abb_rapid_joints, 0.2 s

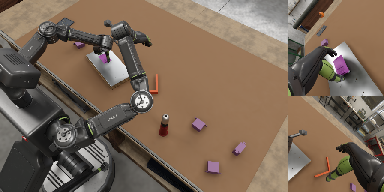R joints 101 28 -64 86 -114 101 -130, 557 -129 1055, 0 0 -100, 100 0 0, 96, tips 15 -12 123, 21 106 124, 4 106 125, -13 107 122, -28 104 102. L joints 99 15 -108 76 76 -103 132, 562 152 818, 0 1 -100, -26 -97 0, 78, tips 15 0 125, 24 -93 126, 6 -94 125, -10 -39 63, -21 -39 57. Torso joints 272. Base. Camera -32 -666 1863, 42 35 -84, 64 -77 0
T_ROB_R: MoveAbsJ [101.3,28.5,-63.7,86.5,-113.7,100.9,-129.5], vmax, fine, tool0;
T_ROB_R: g_MoveTo 96.0;
T_ROB_R: Set_thumb [14.9,-11.9,123.1];
T_ROB_R: Set_index [21.1,105.6,124.2];
T_ROB_R: Set_middle [3.9,106.2,125.3];
T_ROB_R: Set_ring [-12.6,106.7,121.6];
T_ROB_R: Set_little [-28.2,104.4,102.2];
T_ROB_L: MoveAbsJ [99.2,15.4,-108.0,75.6,75.6,-103.3,132.4], vmax, fine, tool0;
T_ROB_L: g_MoveTo 78.4;
T_ROB_L: Set_thumb [15.0,0.0,124.6];
T_ROB_L: Set_index [23.7,-93.0,125.7];
T_ROB_L: Set_middle [6.2,-93.9,125.3];
T_ROB_L: Set_ring [-9.8,-39.3,62.5];
T_ROB_L: Set_little [-21.5,-39.5,57.3];
Set_torso [272.2];
Set_base [0.0,0.0,0.0];

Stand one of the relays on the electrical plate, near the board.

T_ROB_L: MoveAbsJ [101.2,15.6,-106.7,75.7,76.5,-105.3,131.1], vmax, fine, tool0;
T_ROB_L: g_MoveTo 78.5;
T_ROB_L: Set_thumb [15.1,-0.1,124.7];
T_ROB_L: Set_index [23.7,-93.3,125.7];
T_ROB_L: Set_middle [6.1,-94.4,125.3];
T_ROB_L: Set_ring [-9.8,-39.3,63.7];
T_ROB_L: Set_little [-20.9,-38.9,59.5];
Set_base [-0.1,0.0,0.0];
